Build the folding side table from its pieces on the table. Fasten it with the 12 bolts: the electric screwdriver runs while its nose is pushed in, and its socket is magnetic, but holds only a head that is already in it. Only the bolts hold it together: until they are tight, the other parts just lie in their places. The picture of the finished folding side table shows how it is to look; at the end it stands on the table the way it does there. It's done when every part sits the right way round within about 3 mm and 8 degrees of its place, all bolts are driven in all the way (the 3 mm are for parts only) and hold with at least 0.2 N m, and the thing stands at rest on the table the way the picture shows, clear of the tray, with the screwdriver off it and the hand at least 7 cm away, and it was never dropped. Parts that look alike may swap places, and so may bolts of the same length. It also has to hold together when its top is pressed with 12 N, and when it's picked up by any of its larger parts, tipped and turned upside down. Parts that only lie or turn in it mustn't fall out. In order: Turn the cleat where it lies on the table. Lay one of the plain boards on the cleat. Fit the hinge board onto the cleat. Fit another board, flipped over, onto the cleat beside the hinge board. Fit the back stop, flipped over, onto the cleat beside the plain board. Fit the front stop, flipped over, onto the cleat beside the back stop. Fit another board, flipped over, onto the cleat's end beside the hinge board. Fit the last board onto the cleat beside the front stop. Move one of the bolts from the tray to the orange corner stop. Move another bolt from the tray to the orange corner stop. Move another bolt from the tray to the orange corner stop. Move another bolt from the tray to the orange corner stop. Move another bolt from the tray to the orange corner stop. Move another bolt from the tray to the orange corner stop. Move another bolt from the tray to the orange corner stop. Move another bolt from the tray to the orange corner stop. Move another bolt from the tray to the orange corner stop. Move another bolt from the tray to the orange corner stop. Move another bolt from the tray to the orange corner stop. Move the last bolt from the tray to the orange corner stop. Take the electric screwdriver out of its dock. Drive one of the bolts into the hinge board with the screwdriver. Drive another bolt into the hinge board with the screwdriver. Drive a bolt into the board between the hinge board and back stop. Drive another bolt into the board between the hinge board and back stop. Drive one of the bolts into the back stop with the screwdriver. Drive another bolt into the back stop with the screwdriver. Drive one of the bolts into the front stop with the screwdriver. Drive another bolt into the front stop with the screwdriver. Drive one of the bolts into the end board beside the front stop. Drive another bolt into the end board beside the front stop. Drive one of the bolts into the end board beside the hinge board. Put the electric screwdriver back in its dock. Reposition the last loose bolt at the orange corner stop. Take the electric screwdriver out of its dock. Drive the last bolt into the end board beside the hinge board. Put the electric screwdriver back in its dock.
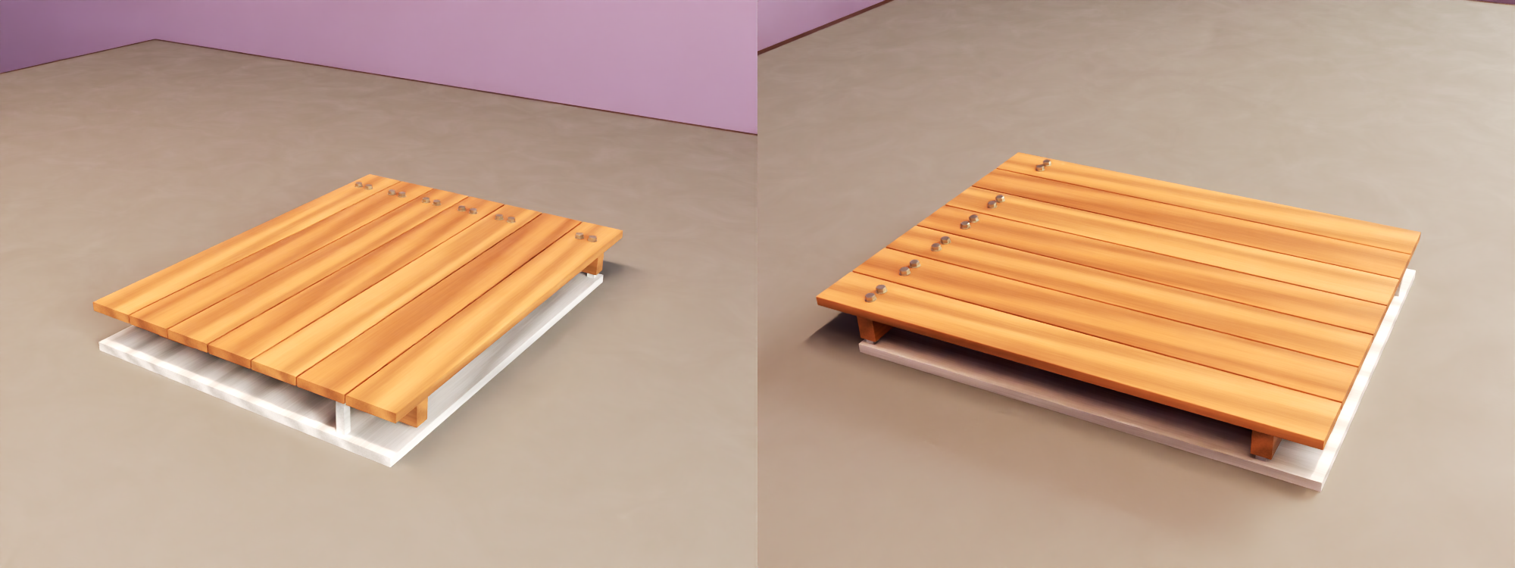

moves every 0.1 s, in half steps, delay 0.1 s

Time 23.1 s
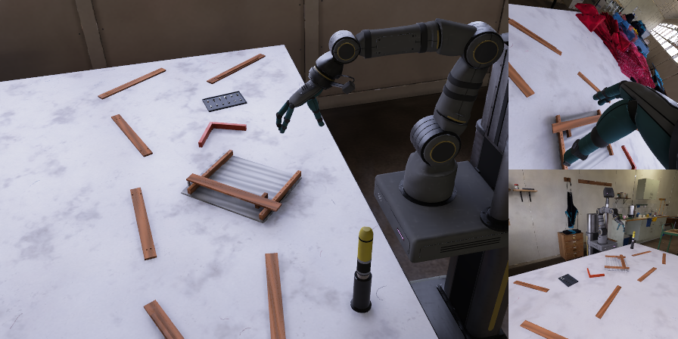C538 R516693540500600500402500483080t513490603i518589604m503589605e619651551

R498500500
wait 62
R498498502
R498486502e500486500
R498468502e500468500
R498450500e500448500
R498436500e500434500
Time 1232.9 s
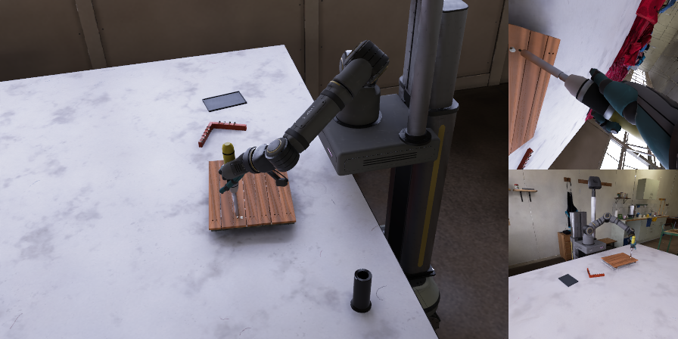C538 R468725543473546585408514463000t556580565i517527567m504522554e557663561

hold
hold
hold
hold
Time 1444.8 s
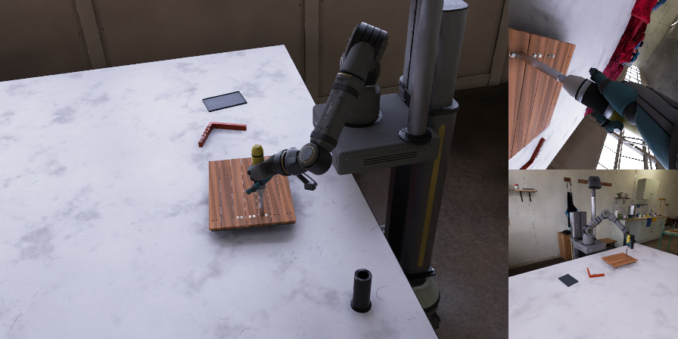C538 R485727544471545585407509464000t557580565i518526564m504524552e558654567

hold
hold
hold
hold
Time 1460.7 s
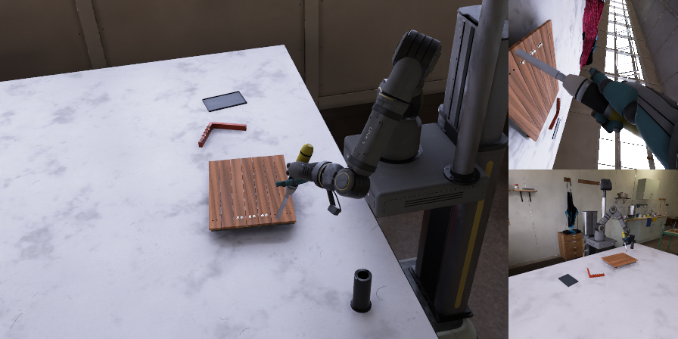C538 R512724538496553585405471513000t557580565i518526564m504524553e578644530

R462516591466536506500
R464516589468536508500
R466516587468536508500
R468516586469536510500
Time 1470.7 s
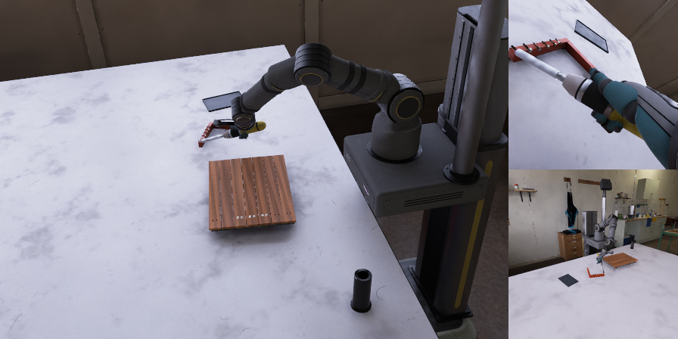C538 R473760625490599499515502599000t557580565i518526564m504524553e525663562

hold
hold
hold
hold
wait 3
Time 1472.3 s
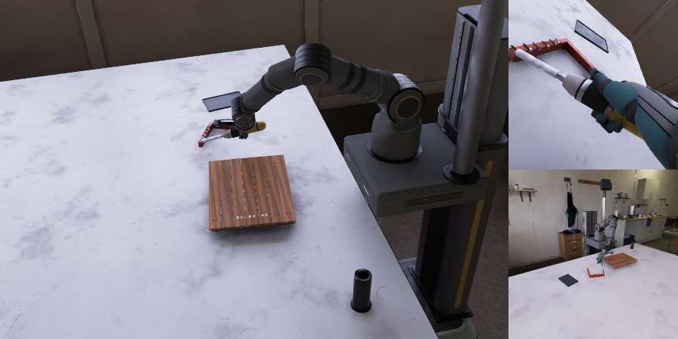C538 R473760625490599499515502599000t557580565i518526564m504524553e525663562

R500498500
R500500500
R500500498
R500500498
R500500500
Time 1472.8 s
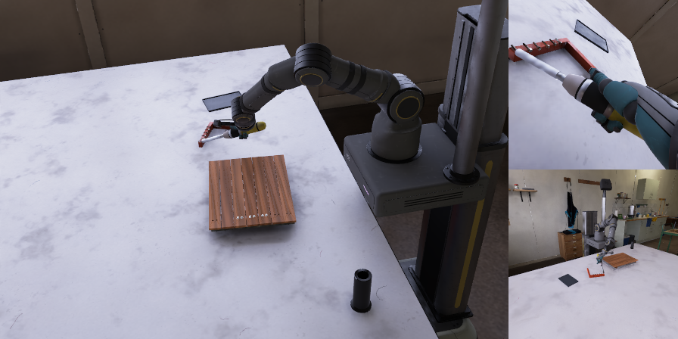C538 R473761625490599499515502599000t557580565i518526564m504524553e525664562

R500502502
R500504504
R500504502
hold
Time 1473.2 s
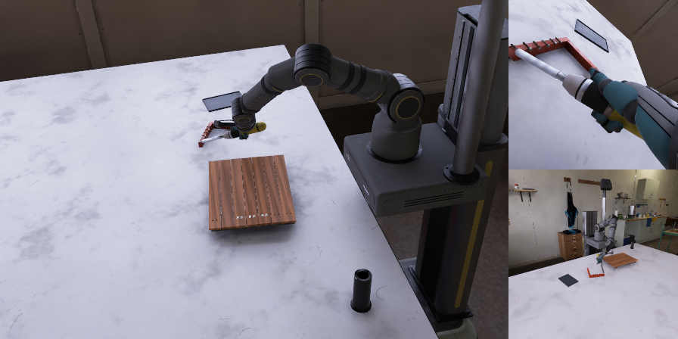C538 R473761625490599499515502599000t557580565i518526564m504524553e525664562

R500502500
R500508500502500506500
R500520500505500518500
R500532500508500528500
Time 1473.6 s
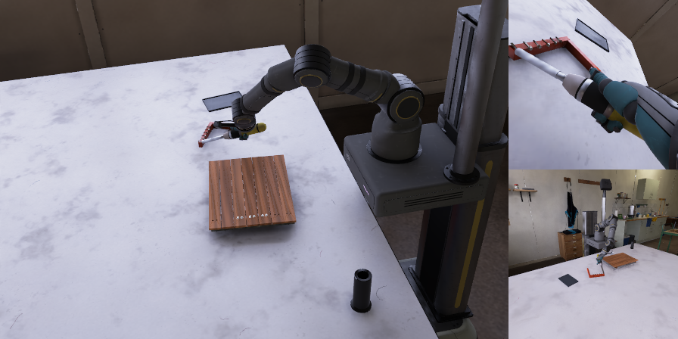C538 R473762625488599500515502599000t557580565i518526564m504524553e524665561

R500540500508500532500
R500532498496502528500
R498520494479506521500
R497508490463508517500
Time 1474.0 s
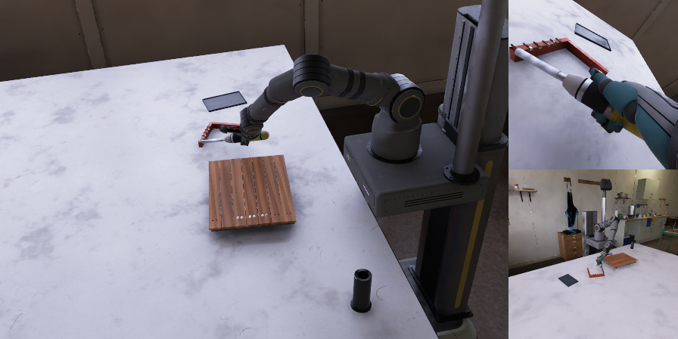C538 R472767625474597503515501599000t557580565i518526564m504524553e524668557

R497498490455508513500
R497494488451508511500
R497492488449508510500
R495490488449508510500
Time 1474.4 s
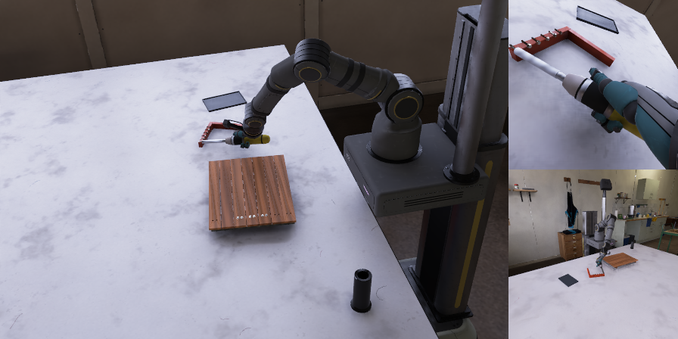C538 R472768622465592482519526595000t557580565i518526564m504524553e527660574

R495488488449508512500
R495488488449508512500
R493488488447508512500
R493486490447506510500
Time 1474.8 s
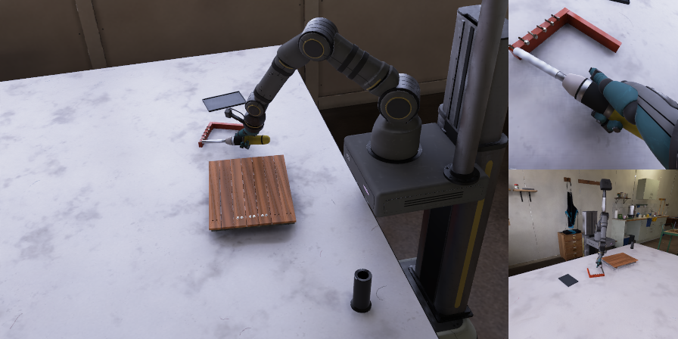C538 R471767620459583464521548585000t557580565i518526564m504524553e531657587

R493486490447506510500
R496486494459506509500
hold
hold
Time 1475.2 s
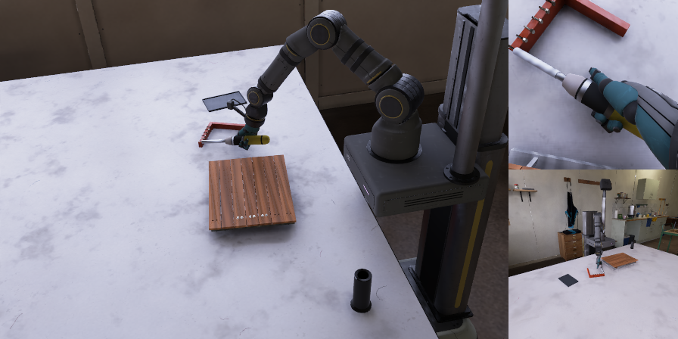C538 R470765618452567444520571568000t557580565i518526564m504524553e539658604

R498496498494500500500
hold
hold
hold
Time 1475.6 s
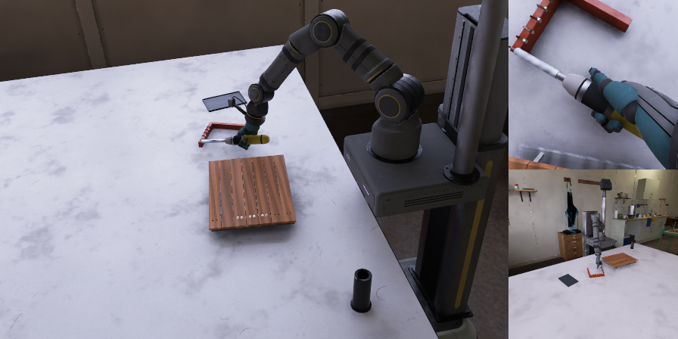C538 R469764617450564442520574565000t557580565i518526564m504524553e540658605

hold
hold
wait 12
R502498500
R504498500
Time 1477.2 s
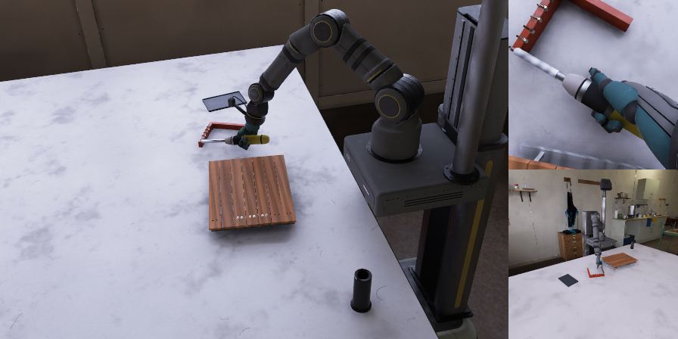C538 R469764617450564441520574564000t557580565i518526564m504524553e540658605

R508494497
R512490497
R512478497
R510466497
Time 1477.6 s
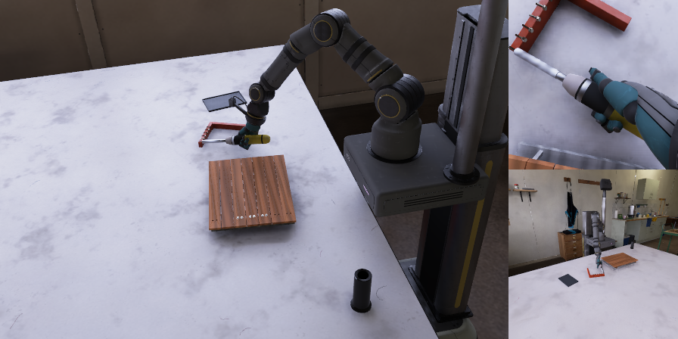C538 R471764617451564441520574564000t557580565i518526564m504524553e541657605

R508460497
R506458498
R504468498
hold
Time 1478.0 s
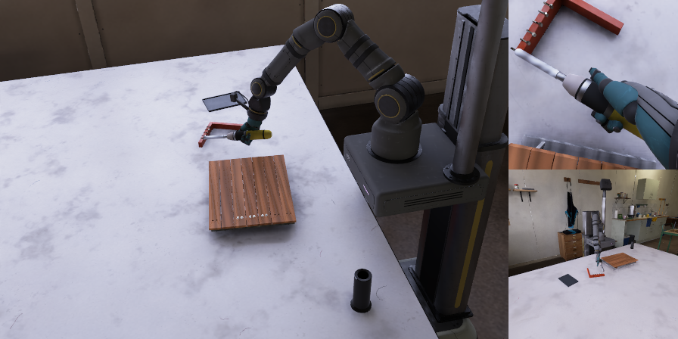C538 R472759617451564441520574564000t557580565i518526564m504524553e542654603

hold
R500496500
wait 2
R500498500502500500500
hold
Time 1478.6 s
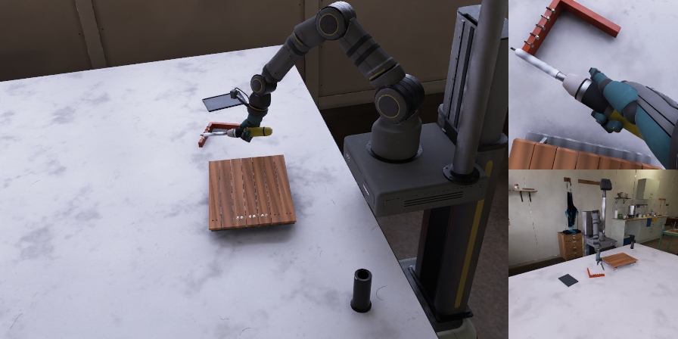C538 R472757616451564441520574564000t557580565i518526564m504524553e543653603

hold
hold
hold
hold
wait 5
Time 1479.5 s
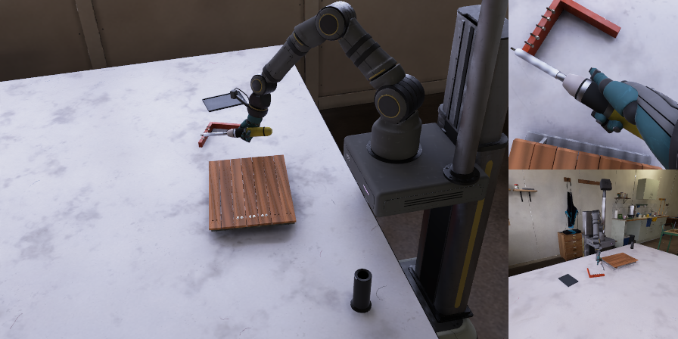C538 R472757616451565442520574565000t557580565i518526564m504524553e543652602

hold
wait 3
R502494500
R502486496e508494501
R507474483498502498500
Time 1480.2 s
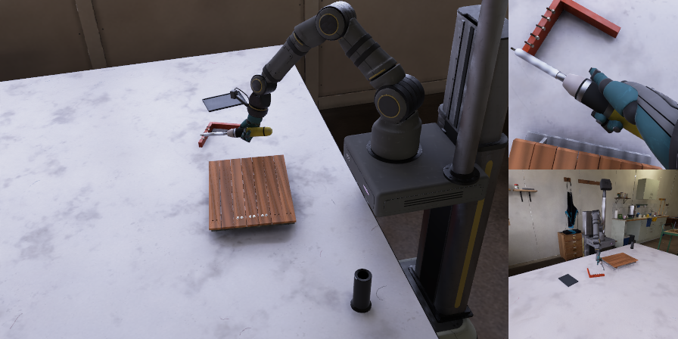C538 R472756616451565442520574565000t557580565i518526564m504524553e544652602

R515460461492504495500
R526452436485508491500
R534458411481512485500
R541466395479514483500
